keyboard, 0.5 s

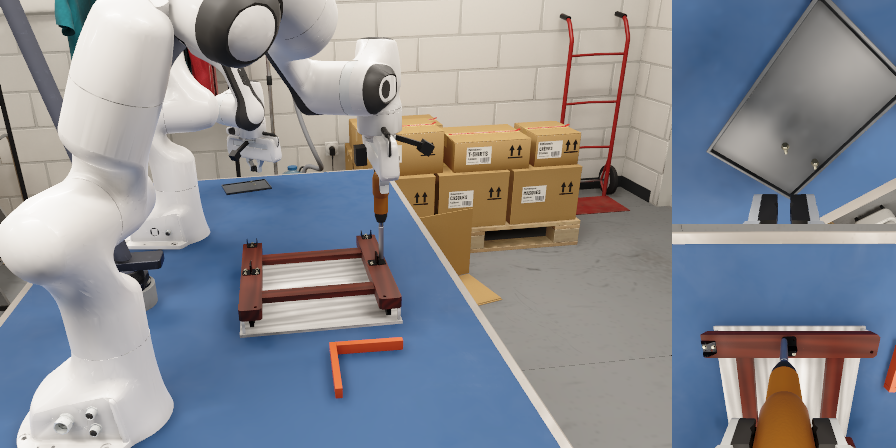R 81 385 1151, 3 100 0, 11 0 -99, 35. L -281 558 1863, 0 100 1, -84 0 54, 8. Camera 618, -1 38 93, 100 3 0

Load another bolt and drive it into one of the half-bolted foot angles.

R> f3 s1 x35 L> a1 f12 w1 q3
